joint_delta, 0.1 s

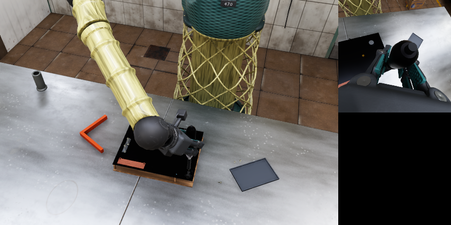R joints 101 29 58 74 -31 -79 -110, 795 -91 972, -49 43 -76, 68 74 -1, 29. Torso joints 698. Base. Camera 1410 -81 1762, -68 -9 -73, -13 99 0

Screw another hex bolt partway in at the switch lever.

R491491497483490477467471 B500500500
